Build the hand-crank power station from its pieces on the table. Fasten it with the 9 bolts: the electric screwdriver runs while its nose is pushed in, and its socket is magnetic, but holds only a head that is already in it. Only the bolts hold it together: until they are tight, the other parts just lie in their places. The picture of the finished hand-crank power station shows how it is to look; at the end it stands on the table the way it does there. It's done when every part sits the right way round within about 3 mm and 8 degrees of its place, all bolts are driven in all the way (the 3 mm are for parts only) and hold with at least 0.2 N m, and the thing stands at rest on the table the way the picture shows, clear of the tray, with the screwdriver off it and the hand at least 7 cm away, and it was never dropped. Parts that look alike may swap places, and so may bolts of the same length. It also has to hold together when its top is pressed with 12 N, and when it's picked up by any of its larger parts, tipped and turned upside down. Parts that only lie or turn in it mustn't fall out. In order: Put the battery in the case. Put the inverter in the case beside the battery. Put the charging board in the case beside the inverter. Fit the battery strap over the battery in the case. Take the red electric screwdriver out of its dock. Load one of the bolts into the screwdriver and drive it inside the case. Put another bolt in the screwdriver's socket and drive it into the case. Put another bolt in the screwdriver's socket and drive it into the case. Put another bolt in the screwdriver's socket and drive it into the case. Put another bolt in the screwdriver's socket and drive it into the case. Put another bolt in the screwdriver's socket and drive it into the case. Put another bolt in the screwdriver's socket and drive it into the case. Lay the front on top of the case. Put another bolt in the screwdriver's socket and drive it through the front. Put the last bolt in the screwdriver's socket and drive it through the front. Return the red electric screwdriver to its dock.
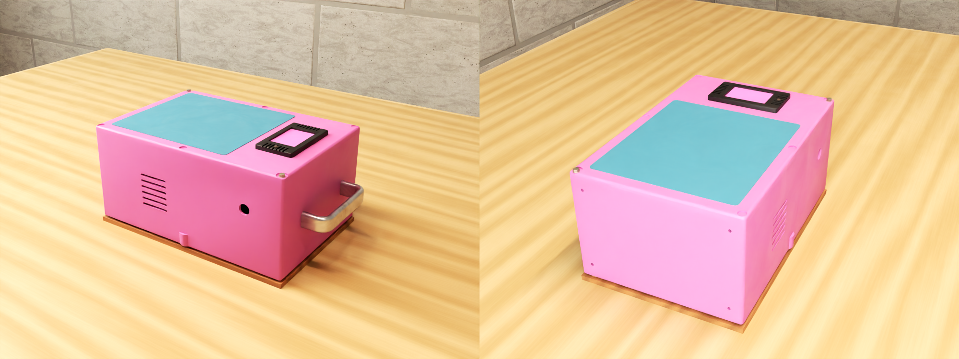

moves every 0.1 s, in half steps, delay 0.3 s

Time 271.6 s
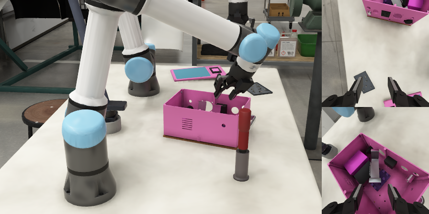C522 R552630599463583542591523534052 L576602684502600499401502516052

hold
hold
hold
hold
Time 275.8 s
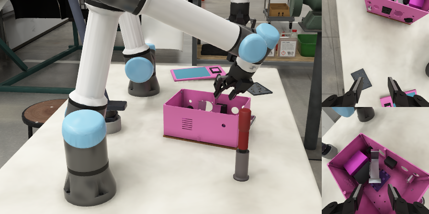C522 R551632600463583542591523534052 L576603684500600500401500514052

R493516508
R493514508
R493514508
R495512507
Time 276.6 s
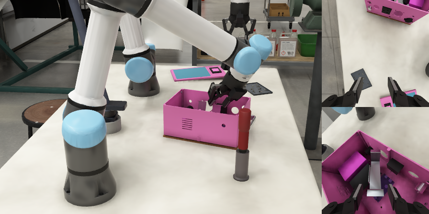C522 R547639604463582543591523534052 L576603684500600500401500514052

R500502500502500501467
hold
hold
hold
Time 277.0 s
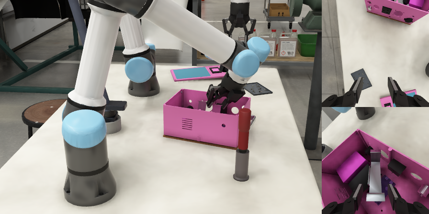C522 R546641605463582544591523534052 L576603684500600500401500514052

hold
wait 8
R500498500 L502498494499502504500
R498496493 L501496479492504510500
R498490489 L501494462487508517500
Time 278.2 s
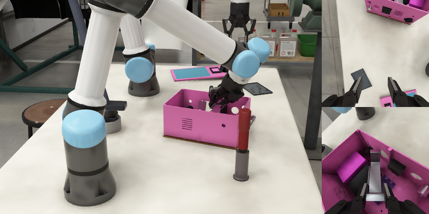C522 R546641605462582544591523535032 L576603684500600500401500514052

R497478490 L502492449483510523500
R500468496 L502490443481512527500
R501462498 L503490441481512529500
R500454500499500502500 L501488439479512528500
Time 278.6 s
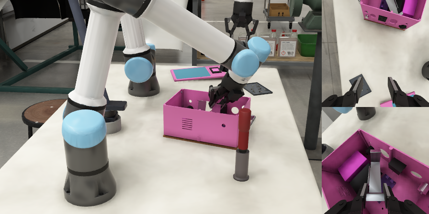C522 R546639603463582544591523534032 L577601677489599492402490519052

R500440500 L501488441479512528500
R501432498501498498500 L503490441479512528500
R499430497499494491500 L503490441479512528500
R498442499499490485500 L503488441481512529500
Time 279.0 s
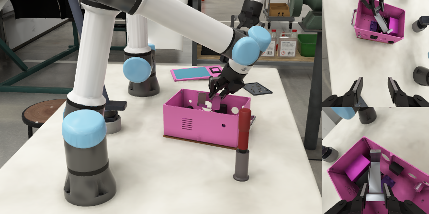C522 R546628603463582544591523534032 L577599664468593481408475531052

R501458498499486474500 L503488441481512529500
R501476496498484470500 L503490441479512528500
R501482498499484468500 L503488441478512530500
R501484498499482468500 L503488441478512530500
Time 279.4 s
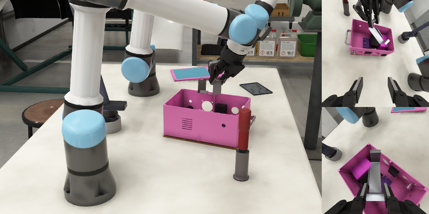C522 R546616602470586541591512541032 L578596651448581472418462544052

R501482498499482468500 L503488441479512528500
R499482497499484468500 L504488442479512528500
R500482496497484467500 L504488444480512531500
R501482496497484467500 L502488443480512531500
